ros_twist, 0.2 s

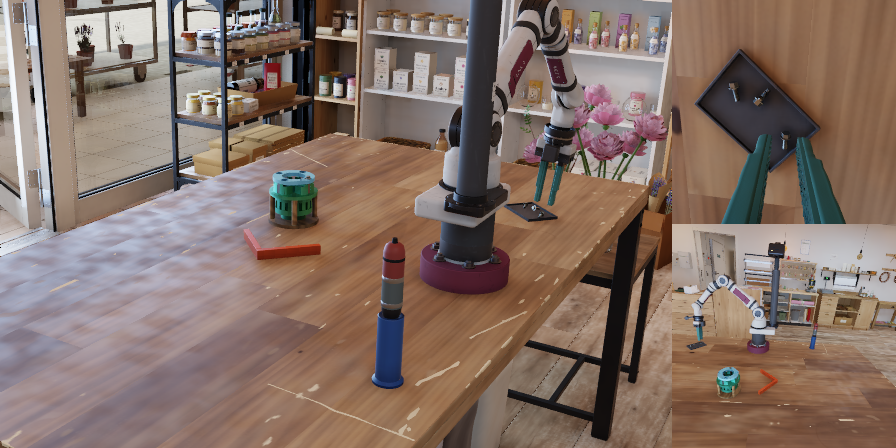R -14 -441 48, 11 0 -99, -99 4 -11, 22. Camera -580 1514 665, 47 -82 -33, -86 -51 3

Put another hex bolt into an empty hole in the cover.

twist: {linear: {x: 0.003, y: -0.007, z: -0.039}, angular: {x: 0.00, y: 0.00, z: 0.00}}
gripper: {position: 0.017}
